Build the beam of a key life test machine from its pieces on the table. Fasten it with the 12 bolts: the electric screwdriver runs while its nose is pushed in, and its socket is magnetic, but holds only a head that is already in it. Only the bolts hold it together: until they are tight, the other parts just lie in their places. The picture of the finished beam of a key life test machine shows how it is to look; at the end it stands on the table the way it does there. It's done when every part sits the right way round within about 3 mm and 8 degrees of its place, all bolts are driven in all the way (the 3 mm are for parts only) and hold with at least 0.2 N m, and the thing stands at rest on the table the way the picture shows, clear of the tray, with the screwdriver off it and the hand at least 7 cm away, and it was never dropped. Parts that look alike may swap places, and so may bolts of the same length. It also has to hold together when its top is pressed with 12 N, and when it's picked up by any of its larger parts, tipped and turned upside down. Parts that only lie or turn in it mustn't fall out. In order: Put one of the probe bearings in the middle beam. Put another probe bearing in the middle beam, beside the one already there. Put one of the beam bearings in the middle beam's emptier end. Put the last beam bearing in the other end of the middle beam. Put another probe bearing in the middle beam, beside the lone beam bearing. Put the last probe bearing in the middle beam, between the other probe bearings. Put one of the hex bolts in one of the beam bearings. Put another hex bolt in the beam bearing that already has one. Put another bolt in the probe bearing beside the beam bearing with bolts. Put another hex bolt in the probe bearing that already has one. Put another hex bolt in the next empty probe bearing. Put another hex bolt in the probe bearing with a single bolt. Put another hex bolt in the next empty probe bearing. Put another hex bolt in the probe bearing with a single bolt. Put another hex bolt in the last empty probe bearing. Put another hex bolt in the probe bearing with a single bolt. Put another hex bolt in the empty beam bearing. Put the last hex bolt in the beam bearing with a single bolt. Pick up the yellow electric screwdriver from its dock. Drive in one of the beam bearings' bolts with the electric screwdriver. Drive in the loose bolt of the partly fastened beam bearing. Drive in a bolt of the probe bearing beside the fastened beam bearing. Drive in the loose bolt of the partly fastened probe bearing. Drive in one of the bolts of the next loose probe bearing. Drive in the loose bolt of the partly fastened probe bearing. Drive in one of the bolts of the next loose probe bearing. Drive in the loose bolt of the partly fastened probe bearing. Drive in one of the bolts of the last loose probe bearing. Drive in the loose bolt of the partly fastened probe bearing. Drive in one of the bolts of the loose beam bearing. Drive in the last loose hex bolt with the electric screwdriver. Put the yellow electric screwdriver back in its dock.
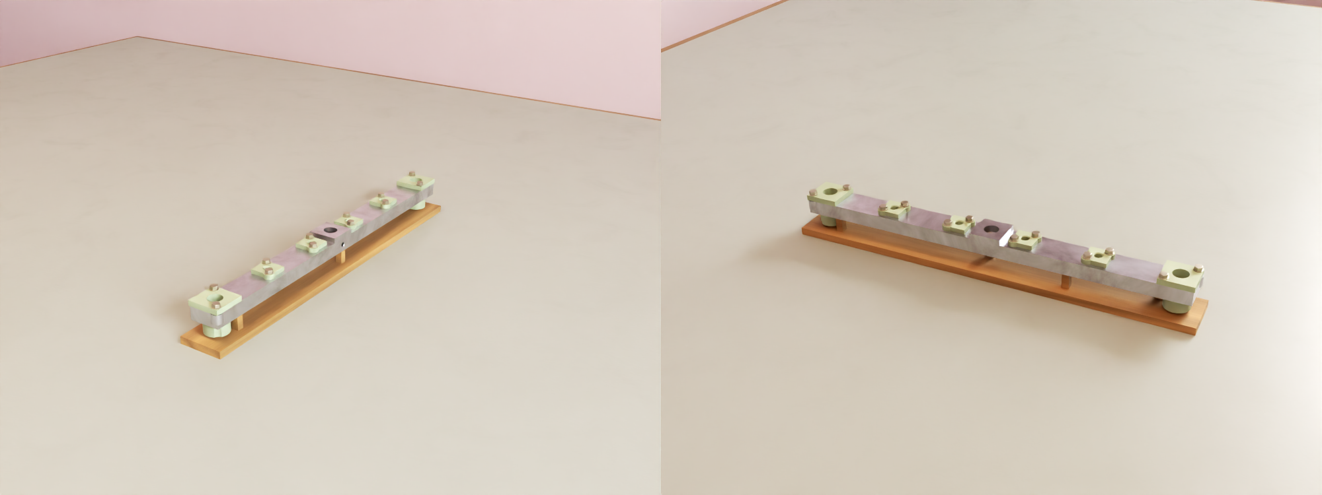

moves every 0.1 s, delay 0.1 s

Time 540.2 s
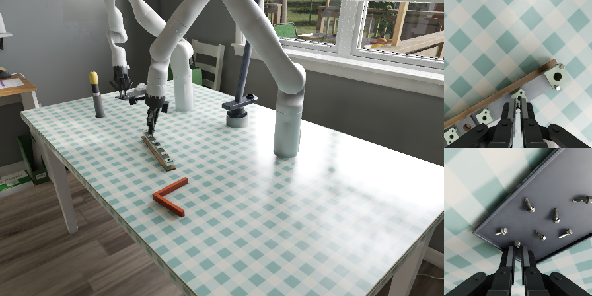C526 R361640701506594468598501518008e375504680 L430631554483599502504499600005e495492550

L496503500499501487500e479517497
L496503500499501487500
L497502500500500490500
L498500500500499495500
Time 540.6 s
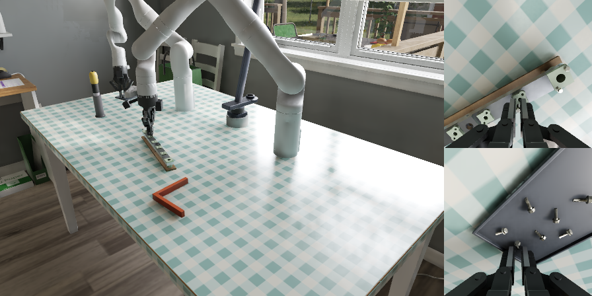C526 R361640701506594468598500518008e375504680 L429632554500600501504499600005e487499549

L499501500500500498500
hold
hold
hold
R499503500501500500495
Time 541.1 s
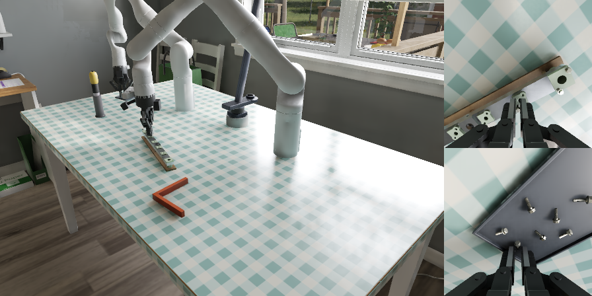C526 R361640701506594467598500518008e375504680 L429632554502600501504499600005e486500549

hold
L500500500
L500502500
R501503500 L500503500
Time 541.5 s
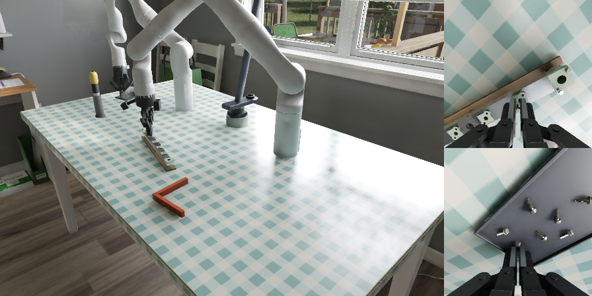C526 R361640701506595468598500518002e375504679 L429632554502600501504499600005e486500549

L500503500
L500502500
hold
hold
